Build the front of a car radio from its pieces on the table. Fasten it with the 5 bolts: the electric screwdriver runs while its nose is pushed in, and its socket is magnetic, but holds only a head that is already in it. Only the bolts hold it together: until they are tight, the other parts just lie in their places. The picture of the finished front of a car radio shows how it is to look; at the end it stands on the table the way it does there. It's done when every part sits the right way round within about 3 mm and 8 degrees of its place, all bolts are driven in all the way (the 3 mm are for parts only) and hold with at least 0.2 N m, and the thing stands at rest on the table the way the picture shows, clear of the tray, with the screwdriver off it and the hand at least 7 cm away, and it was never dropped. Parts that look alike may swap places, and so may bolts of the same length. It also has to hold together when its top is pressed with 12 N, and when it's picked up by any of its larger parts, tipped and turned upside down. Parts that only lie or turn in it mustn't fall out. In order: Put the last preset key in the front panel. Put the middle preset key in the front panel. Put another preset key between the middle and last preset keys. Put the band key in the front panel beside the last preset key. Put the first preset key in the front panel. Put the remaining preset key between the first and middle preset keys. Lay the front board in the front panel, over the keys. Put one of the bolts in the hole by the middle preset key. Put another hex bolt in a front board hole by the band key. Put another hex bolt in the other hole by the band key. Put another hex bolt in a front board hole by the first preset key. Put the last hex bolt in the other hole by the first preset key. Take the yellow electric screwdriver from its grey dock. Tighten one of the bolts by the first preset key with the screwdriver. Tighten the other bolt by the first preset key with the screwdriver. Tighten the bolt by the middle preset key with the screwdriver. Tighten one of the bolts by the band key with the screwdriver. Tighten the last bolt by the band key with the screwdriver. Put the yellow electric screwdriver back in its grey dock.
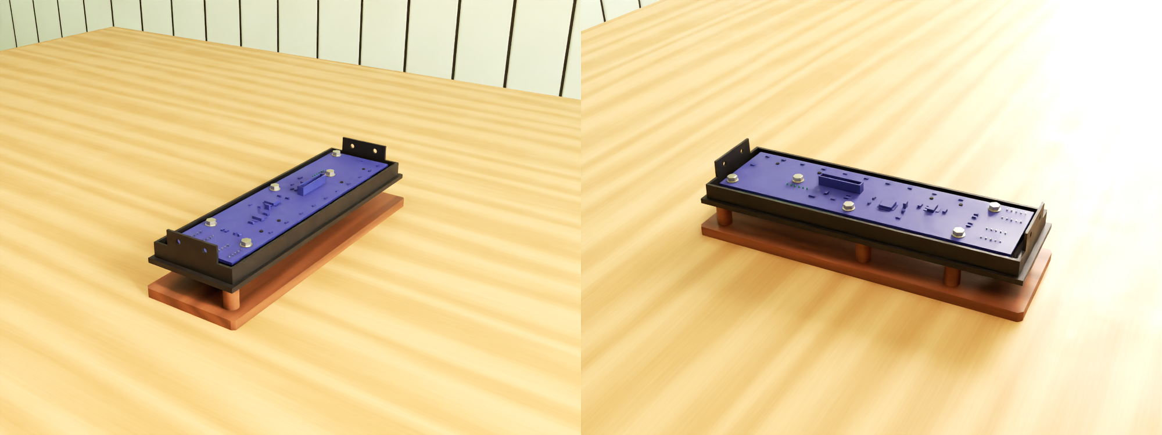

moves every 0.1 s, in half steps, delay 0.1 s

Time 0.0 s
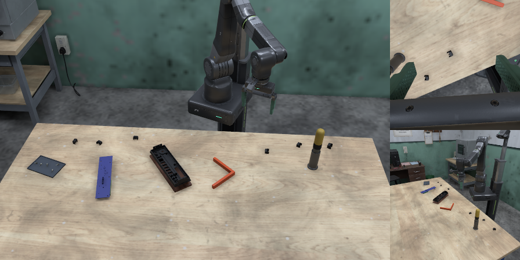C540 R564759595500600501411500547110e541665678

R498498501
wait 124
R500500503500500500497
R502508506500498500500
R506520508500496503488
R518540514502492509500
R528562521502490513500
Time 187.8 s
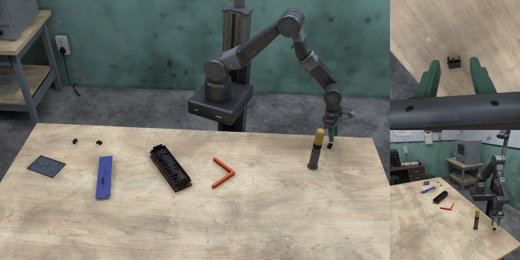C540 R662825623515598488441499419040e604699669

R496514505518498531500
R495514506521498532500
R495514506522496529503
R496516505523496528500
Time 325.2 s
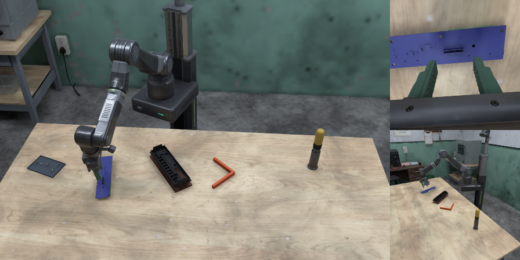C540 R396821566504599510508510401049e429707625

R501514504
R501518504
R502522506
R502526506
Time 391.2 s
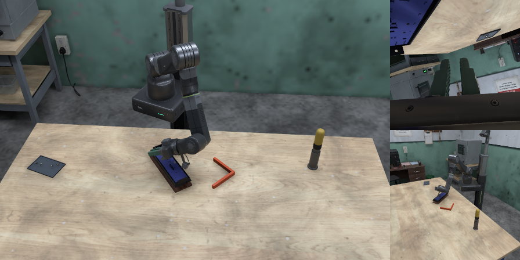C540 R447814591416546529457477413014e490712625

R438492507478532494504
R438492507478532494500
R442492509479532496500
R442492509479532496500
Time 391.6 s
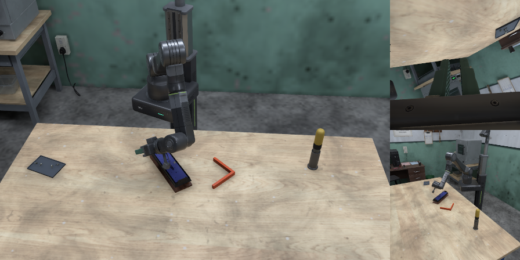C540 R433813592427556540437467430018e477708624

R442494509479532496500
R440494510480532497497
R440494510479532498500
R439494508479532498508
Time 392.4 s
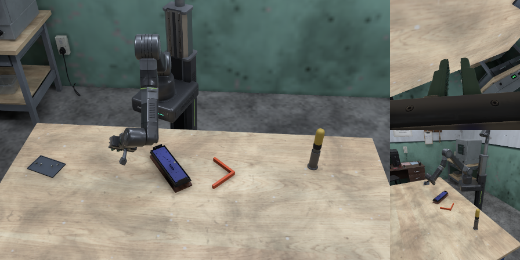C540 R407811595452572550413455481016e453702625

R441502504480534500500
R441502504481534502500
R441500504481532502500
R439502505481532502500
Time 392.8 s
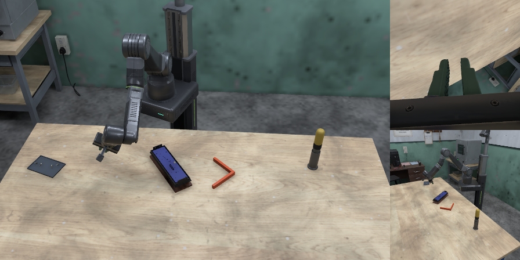C540 R394812595464579550412454510016e442701627

R438500507481534502500
R439504508481534502500
R439504505481532504504
R440504507482534503500
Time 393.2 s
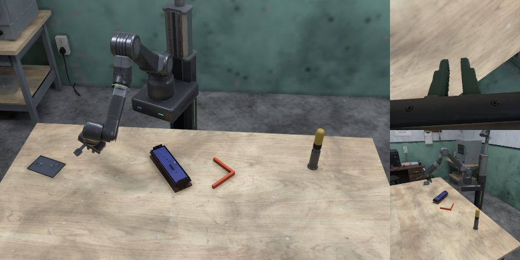C540 R381813596476586546419456539016e431701629

R439504508482534503500
R439506508482534503500
R439506508482534503504
R436508508484534505497
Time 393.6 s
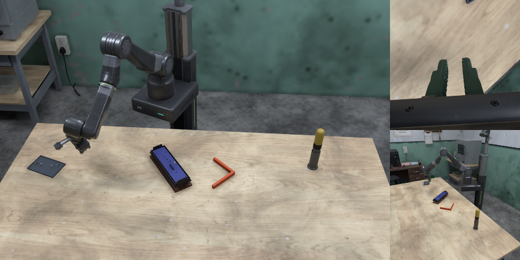C540 R368815597485591539433461564020e421703631

R435512506484534505500
R434512505481534504500
R435512506481534504508
R435512506484534505500
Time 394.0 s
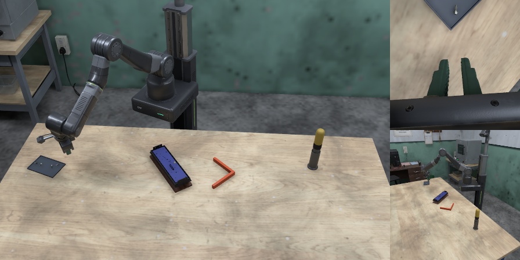C540 R353817598491595530454469583017e410706634

R436514505484534505500
R434516505484534505500
R432518506484534505500
R432518506482534503500
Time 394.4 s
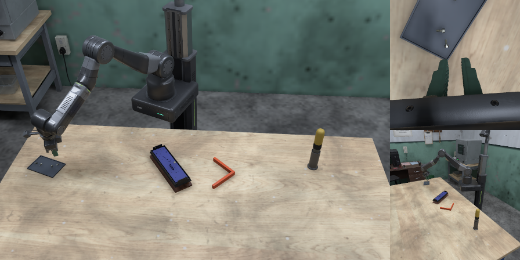C540 R338821599495598521479479595018e401710637

R434518505482534503500
R434518505484534505500
R436518505484532505500
R443520507484528505500
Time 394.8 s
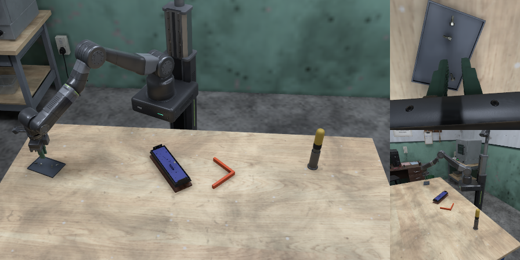C540 R323825600496599509505491599018e391717639

R454526509487524502500
R472530506492514503500
R488534501497506502500
R500528500
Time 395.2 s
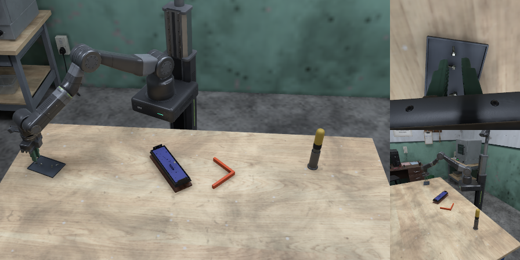C540 R314832601495600502519499598018e384722642

R501520502
R501508502
hold
hold
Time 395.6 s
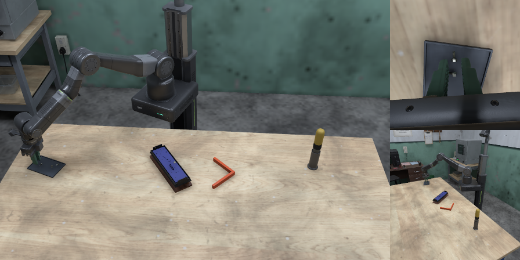C540 R314836601495600502520499598018e383725641

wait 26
R503500500500502500500
R504504499497506500500
R504506499497508500500
R503508500
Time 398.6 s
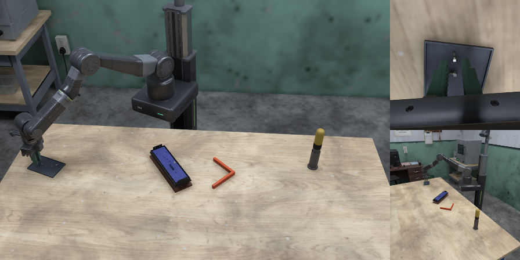C540 R315837601496600501522500597018e383726641

R503510500500502500500
R503508500
R504508502
R504508502
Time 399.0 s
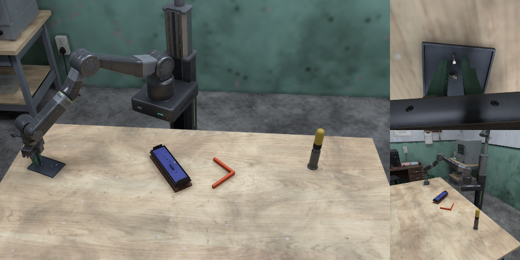C540 R315839601496600501524500597018e383727640

R501506502
R503498500
hold
hold
R501498502
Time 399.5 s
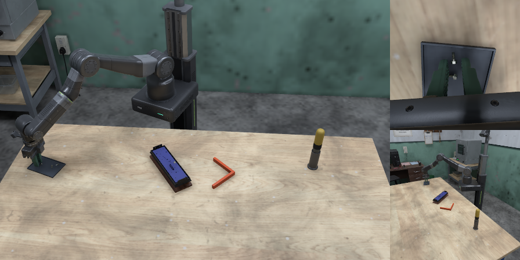C540 R315839601496600501524500597018e383727640

hold
hold
R500498500500500500483
hold
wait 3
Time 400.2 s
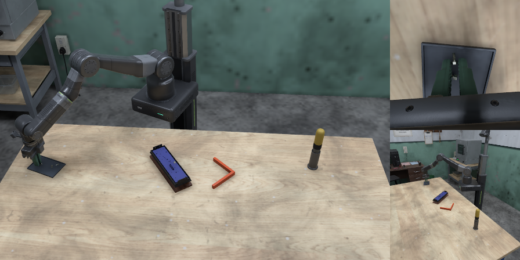C540 R315839601496600501524500597009e382727640

R503496500
R503494500
R502486499
R502480499
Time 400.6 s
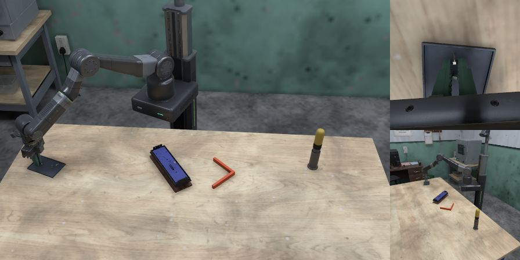C540 R315838601496600501524500597009e383727640

R503480500
hold
hold
hold
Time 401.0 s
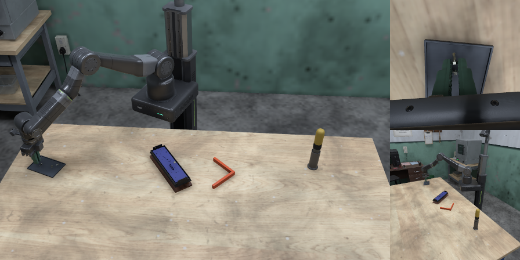C540 R315836601496600501524500597009e383725641

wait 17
R503494500
R501484502
R507470502
R527458502501498494500
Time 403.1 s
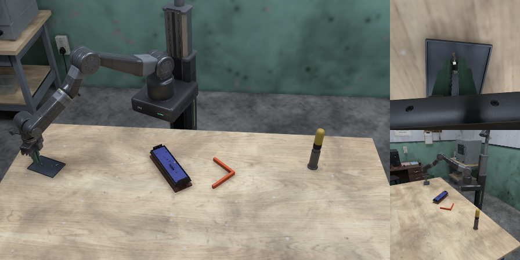C540 R315834601496600501524500597009e383725641

R554454502502496489500
R580454503500494483500
R596460505500492477500
R604464505502492476500
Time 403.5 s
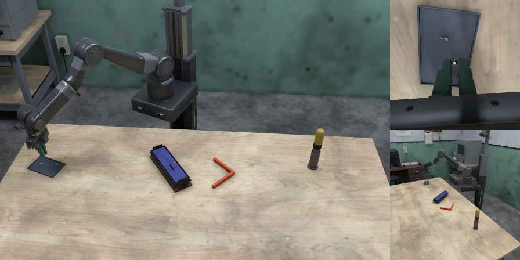C540 R328824601505600501520498598009e388715643

R606468506501490474500
R608470504501490474500
R608474504501490474500
R608476504500490473500
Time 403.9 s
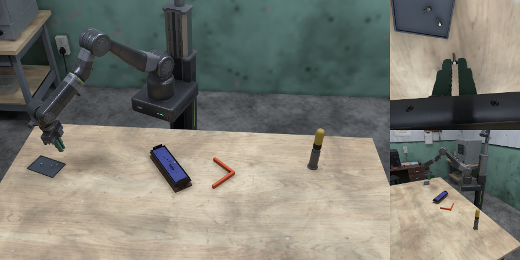C540 R350818602523597503512494599009e396705645

R608476507501488472500
R609476509501488472500
R610478508501488472500
R612482506501488472500
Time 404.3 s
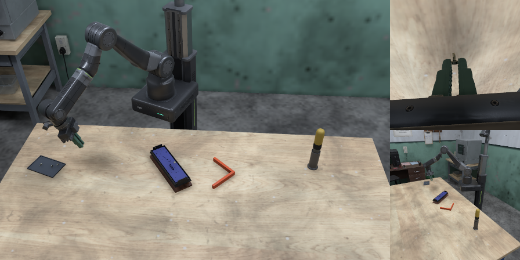C540 R373813604541591506502492600009e403699645

R612486506501488472500
R610488508501486472500
R609490509502486469500
R608492507502486469500
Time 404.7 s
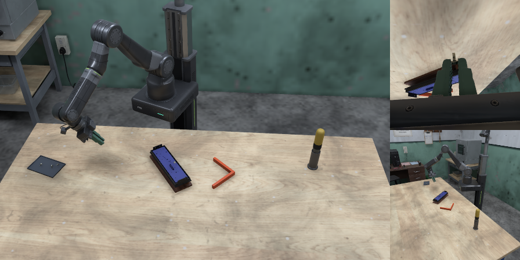C540 R397810605558580512491492599009e410696644

R609494506503484470500
R610498508504484469500
R609502506506484468500
R609504506506484468500
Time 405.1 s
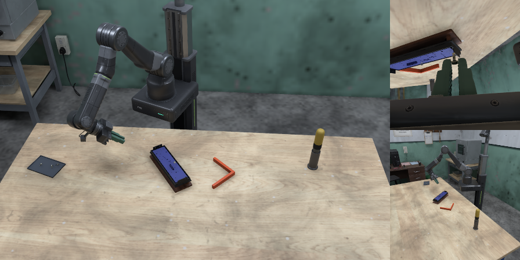C540 R421809606573565522478493597009e416697639

R611506505504484469500
R610508503504484469500
R608510504507482470500
R604512505507482470500
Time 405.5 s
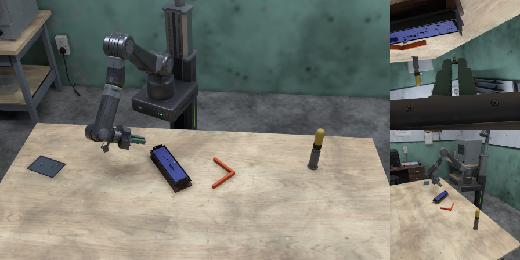C540 R444811607582546534464496593009e424703630

R596516505507484472500
R579524506504488479500
R558530504504492485500
R530534503501496492500
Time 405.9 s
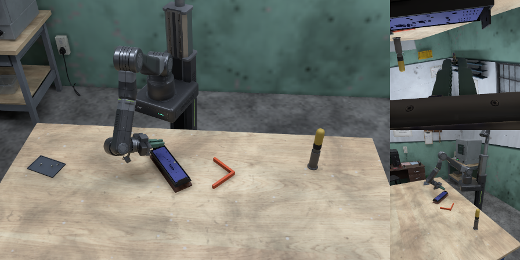C540 R464815608584529545453499588009e433712620

R510532503
R502524503
R500516503500500500500
hold
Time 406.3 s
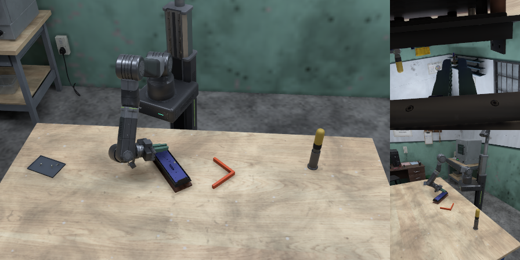C540 R466821608584527546452500588009e435719616

hold
hold
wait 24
R501500502
R500504503497500500500
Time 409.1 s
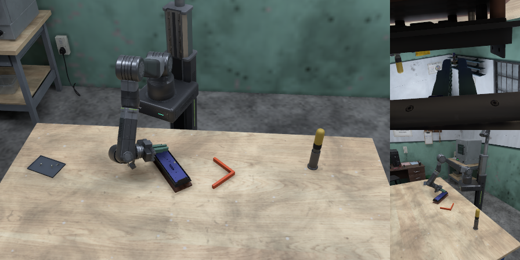C540 R466822608584527546452500588009e435720615

R498506504493500498500
R499506506493500498500
R499506506493500498500
R498506504
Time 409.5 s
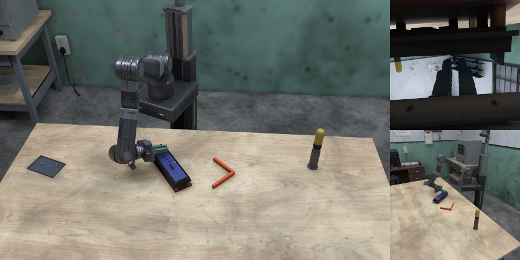C540 R466823609585528545452504588009e434720615

R500506503
R500506503
R498506501
R498506501
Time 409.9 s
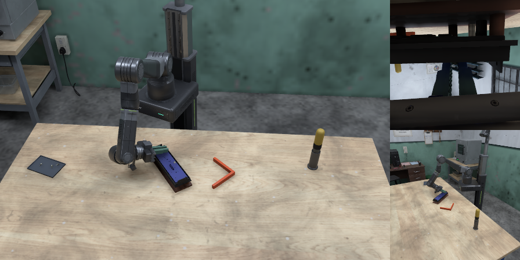C540 R466825609585528545452505588009e434721615

R500506503
R500504503
hold
hold
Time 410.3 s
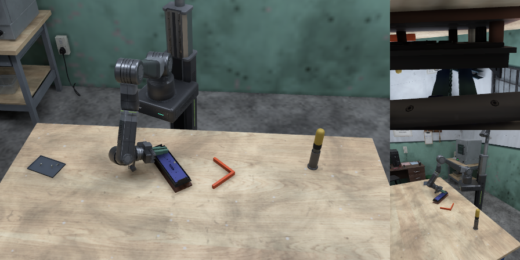C540 R466826609585528545452505588009e434723614

hold
hold
R498500501500500500515
R498500501500500500505
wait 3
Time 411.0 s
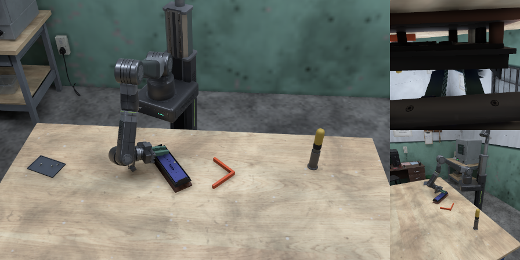C540 R466826609585527545452505588024e434723614

hold
hold
hold
hold
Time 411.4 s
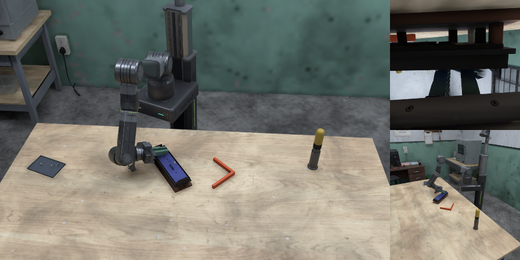C540 R466826609585527545452505588014e434723614

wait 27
R501498502
R501490502
R500478503
R490464503496500501500
